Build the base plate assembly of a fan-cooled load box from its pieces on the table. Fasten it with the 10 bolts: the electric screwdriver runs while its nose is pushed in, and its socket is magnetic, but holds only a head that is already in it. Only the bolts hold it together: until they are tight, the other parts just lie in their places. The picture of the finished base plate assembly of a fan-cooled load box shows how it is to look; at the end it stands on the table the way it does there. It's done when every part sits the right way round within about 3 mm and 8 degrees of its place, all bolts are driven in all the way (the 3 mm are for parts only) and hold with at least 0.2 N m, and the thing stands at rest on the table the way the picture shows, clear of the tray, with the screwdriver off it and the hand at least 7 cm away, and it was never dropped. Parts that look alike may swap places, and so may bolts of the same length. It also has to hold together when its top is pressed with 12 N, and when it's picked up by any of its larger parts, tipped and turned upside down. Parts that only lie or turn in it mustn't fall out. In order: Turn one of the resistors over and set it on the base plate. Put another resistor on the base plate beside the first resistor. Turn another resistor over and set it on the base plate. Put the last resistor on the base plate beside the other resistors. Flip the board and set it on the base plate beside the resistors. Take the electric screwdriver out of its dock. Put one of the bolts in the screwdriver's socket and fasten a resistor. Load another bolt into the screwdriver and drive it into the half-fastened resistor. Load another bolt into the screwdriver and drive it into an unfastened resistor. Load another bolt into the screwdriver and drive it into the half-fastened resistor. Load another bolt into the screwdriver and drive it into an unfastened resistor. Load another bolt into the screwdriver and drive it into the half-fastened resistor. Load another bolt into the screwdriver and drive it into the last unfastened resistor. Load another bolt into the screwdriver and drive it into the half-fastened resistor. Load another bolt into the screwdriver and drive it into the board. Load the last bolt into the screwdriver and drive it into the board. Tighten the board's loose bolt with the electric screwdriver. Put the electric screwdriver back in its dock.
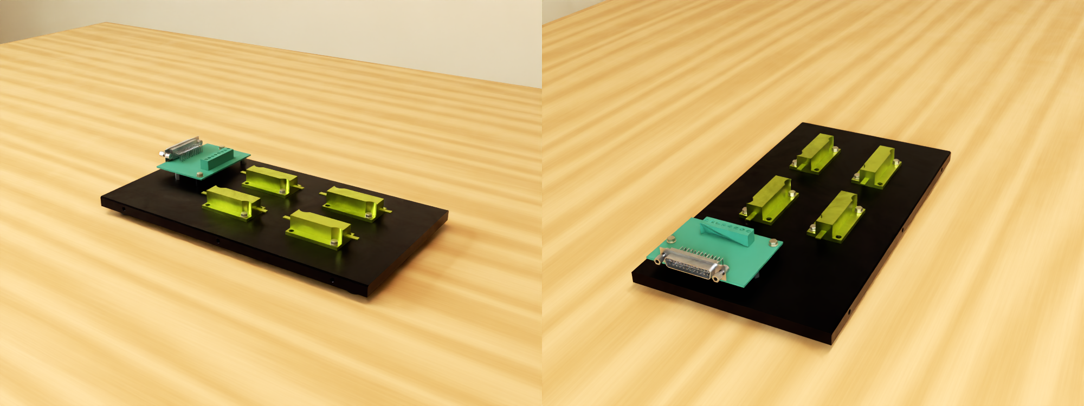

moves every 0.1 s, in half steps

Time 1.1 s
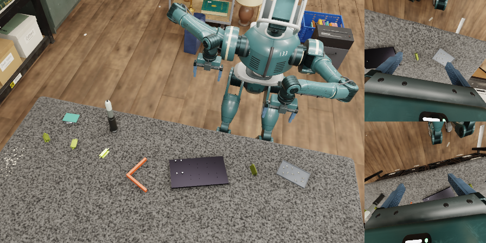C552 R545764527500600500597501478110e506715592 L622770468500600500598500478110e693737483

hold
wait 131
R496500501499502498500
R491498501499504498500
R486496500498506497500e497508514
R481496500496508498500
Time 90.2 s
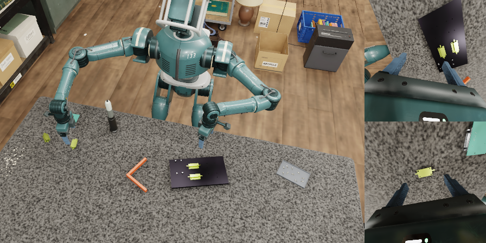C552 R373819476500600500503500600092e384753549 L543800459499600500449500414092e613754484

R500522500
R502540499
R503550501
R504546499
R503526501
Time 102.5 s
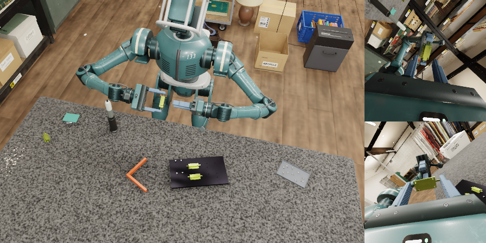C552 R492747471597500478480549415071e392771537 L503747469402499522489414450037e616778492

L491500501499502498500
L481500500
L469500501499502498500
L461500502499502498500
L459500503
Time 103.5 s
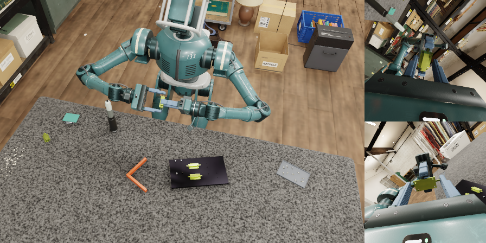C552 R492747471597500478480549415071e392771537 L491748471403501524487414451037e607777485

L500500500499500498463
hold
L500500500500500500500
hold
hold
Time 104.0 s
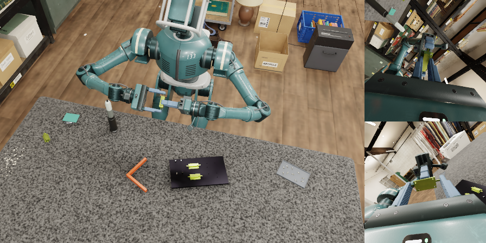C552 R492747471597500478480549415071e392771537 L491748471403501524487414451013e607777485

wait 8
R500500500500500500521
hold
hold
hold
hold
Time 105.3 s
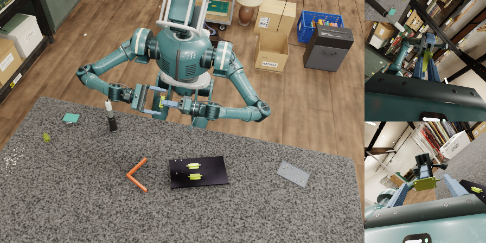C552 R492747471597500478480549415092e392771537 L491748471403501524487414451013e607777485

hold
R494500502
R480502506 L502502499
R457504511 L505508497502500496500
R433510518501500504500 L516522487509498485500
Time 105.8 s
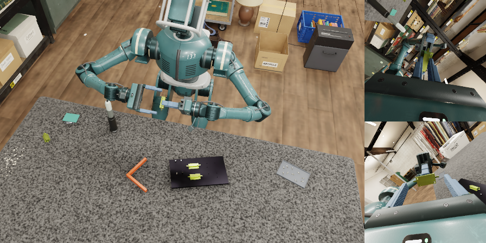C552 R486748472597500477480549415092e391772540 L492749470403503524485415450013e608777485

R420522524503500515500 L531540477515498471500
R424546523508500533500 L548562468522496457500
R434570520514500553500 L560576460527492446500
R438588515516500568500 L567584456529486443500
R437598513519500576500 L567588456528482444500
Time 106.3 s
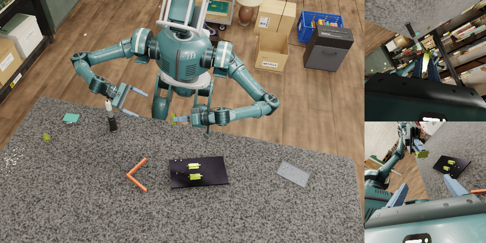C552 R467765478588544479459544420092e384763552 L506767461411540521458442430013e615767487

R434598512518500579500e500456488 L566588454525480443500
R434592512518500579500 L565586453525478443500
R435592514518500579500 L566582452522474442500
R435590514518500579500 L566582452519470445500
R435586514520500578500 L567582453514466445500
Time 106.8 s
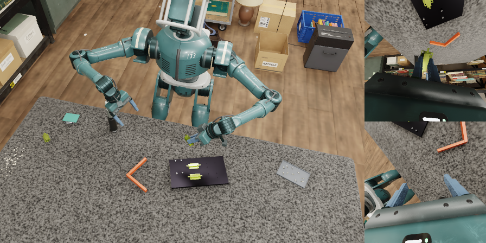C552 R449789481536593492435518426092e385755546 L524790448437576515457482411013e616759487

R439576513518498572500 L570582454513464446500
R455556508512498554500 L573578454511462447500
R472536504507500536500 L575576458506462448500
R488518503504500517500 L575574458502460448500
L572574460500458450500
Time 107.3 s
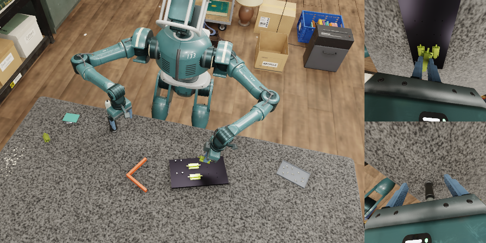C552 R440800483500600500431500427092e389754538 L542809437472596506485502401013e613757484

L565574464496462454500
L552570470495468463500
L535558480496480476500
L517540489498490489500e489504495
L507518496
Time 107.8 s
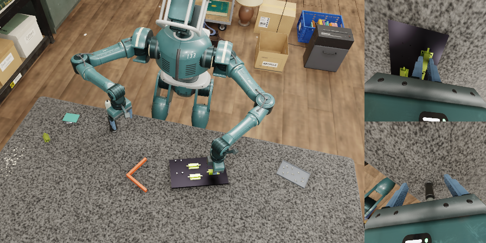C552 R440800483500600500432500427092e389754538 L554826430500600500511500401013e608759481

hold
L500500500
hold
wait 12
L500502500
L500508500
